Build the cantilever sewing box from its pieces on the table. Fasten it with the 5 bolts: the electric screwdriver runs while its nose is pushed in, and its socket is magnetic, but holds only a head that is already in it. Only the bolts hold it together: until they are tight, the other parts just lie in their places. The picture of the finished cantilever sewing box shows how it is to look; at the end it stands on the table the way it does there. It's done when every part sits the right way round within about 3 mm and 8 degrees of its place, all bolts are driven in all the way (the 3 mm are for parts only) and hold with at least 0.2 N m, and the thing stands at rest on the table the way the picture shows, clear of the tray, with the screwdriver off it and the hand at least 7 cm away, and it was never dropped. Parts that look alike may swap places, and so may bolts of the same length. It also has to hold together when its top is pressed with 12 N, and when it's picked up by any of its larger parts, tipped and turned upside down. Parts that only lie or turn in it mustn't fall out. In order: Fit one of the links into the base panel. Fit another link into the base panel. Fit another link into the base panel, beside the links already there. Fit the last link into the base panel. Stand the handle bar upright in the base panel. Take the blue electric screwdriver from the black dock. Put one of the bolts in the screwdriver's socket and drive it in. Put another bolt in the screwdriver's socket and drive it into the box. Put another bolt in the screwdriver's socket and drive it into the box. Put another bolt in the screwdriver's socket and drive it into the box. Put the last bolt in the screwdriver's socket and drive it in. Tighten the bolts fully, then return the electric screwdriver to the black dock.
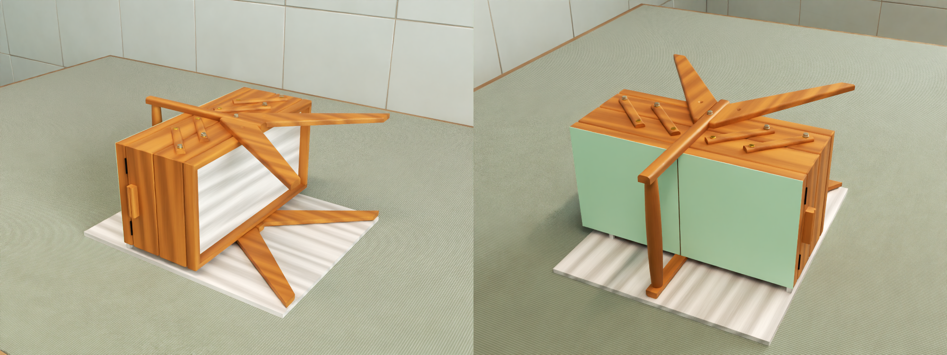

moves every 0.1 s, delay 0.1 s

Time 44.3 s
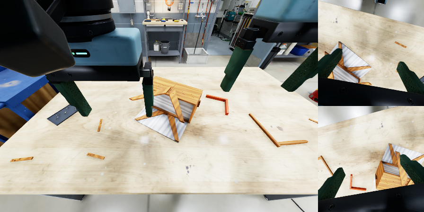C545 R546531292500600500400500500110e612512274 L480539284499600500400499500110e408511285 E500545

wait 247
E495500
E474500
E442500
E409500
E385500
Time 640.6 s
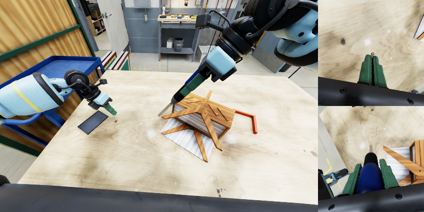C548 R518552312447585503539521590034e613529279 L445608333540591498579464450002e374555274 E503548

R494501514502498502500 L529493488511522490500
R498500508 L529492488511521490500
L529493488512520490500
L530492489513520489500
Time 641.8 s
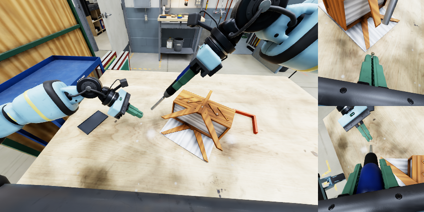C548 R514552319443582503533520592034e610530282 L482594320573568495497496400002e379563278 E503548

L513487499
L507492499
hold
hold
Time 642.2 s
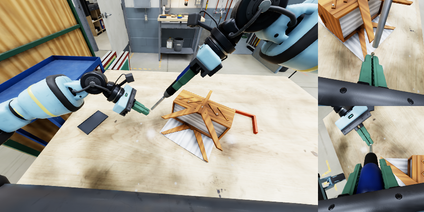C548 R514552319443582503533520592034e609530282 L488589319574567495494499400002e383561282 E503548

hold
L500500500
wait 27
L502498500
L504496499
L504495499
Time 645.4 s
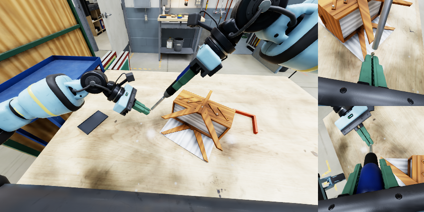C548 R514552319443582503533520592034e610530282 L489588319574567495494499400002e383561282 E503548

L503496500
hold
L501499500
L501499500
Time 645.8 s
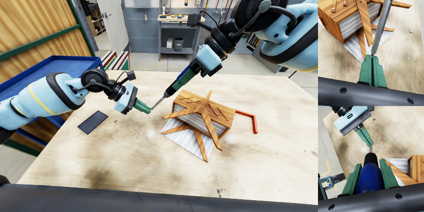C548 R514552319443582503533520592034e609530282 L490587319574567495494499400002e384561283 E503548

hold
hold
L501500499
hold
L500500500
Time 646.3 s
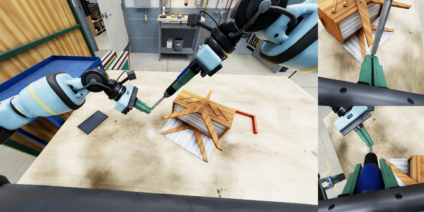C548 R514552319443582503533520592034e610530282 L490586319574567495494499400002e384561283 E503548

hold
L499499501
hold
L499499499
hold
L501499499
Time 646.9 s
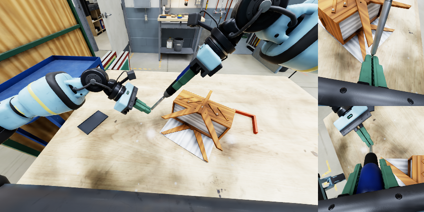C548 R514552319442582503533520592034e610530281 L490586319574567495494499400002e384561283 E503548

L501499499
R501500500500501499500
R500500500495508500500 L501498500
R500500501489516500500
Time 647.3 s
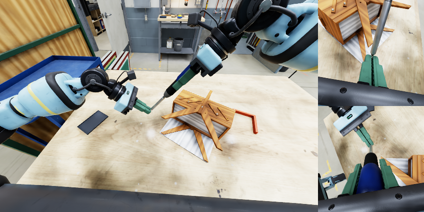C548 R514552319443582503535521591034e610530282 L490586319574567495494499400002e384561283 E503548

R500499501486521500500
R499500501485522500500
R499500500485522500500
R500501500486522501500
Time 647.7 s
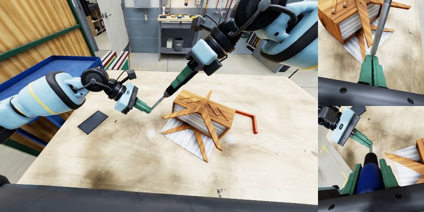C548 R514552319443582502560540570034e610529281 L490586319574567495494499400001e384560283 E503548

R500501499486522501500
R501500500485522500500
R500500500485522500500
R500500500485522500500
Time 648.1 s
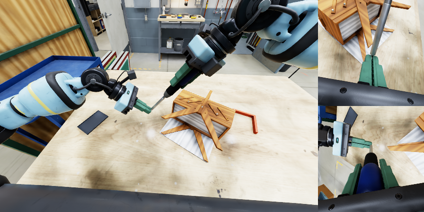C548 R514552319443582503577552536034e610527280 L490586319574567495494499400001e384560283 E503548

R500500500485522500500e501491497
R500501500486521500500
R500501500491514500500
R500501500496506500500 L500500500
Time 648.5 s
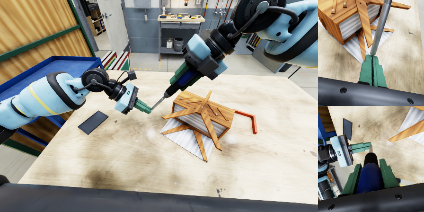C548 R514553319443582503582557498034e610525280 L490587319574567495494499400001e384561283 E503548

hold
hold
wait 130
L501500500501500500514
L501500500501500500510
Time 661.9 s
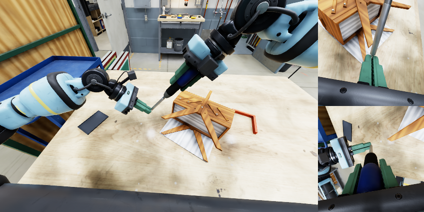C548 R514553319443582503582557495034e610524280 L490587319574567495494499400002e384561283 E503548

hold
R500499500
R502496500 L497498500
R507489499 L492493500
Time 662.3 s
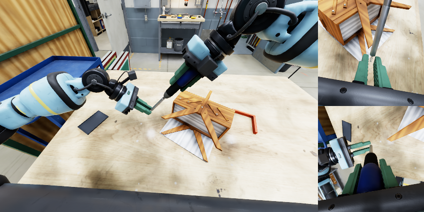C548 R514553319443582503582557495034e610524280 L491586319574567495494500400012e384561283 E503548

R514482499499501499500 L484487500499500501500
R523478498497505496500 L475484501497498504500
R531477498495509493500 L467484502495495509500
R535479499493512491500 L465486500493492513500
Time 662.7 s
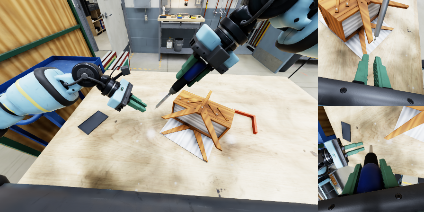C548 R520547318446584503584554491034e612521277 L484582320572569495496498400012e381558281 E503548

R537483500491515489500 L464488498493490516500
R539487500491516488500e504482487 L461490498493489517500
R541491501492516488500 L459490498493489517500e491479493
R542494500493516488500 L459491499494488517500
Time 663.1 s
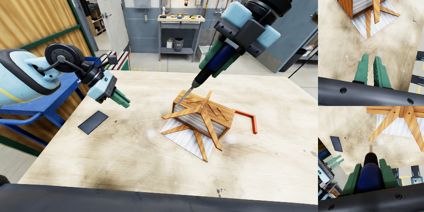C548 R536539318461592502587538467034e615513271 L467576319556583497512488401012e376549278 E503548

R544496499494517488500 L460491500495488517500
R544499499495517488500 L461495499495488517500
R543502499496517488500 L461496499496487516500
R542506499497518488500 L461497500498487516500
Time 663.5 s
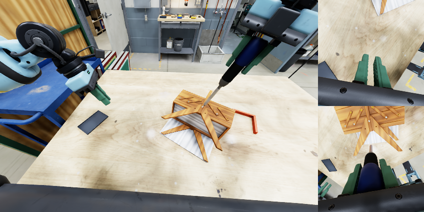C548 R555537317478598501580518444034e618510266 L450572319534594497533486407012e373541275 E503548

R539511500497517488500 L461497500498487516500
R534517500498515489500 L462497499499488515500
R526523501499512491500 L465497499499490513500e494491492
R515525500499507494500e506506496 L470497498500493510500
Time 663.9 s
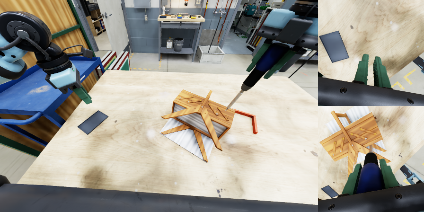C548 R572542317496600500565503424034e623511262 L433571318512599499553493416012e370538271 E503548

R506523499499503497500 L475497497500495506500
R501517499 L482497498500498503500
R500514500 L487501499
R500504500
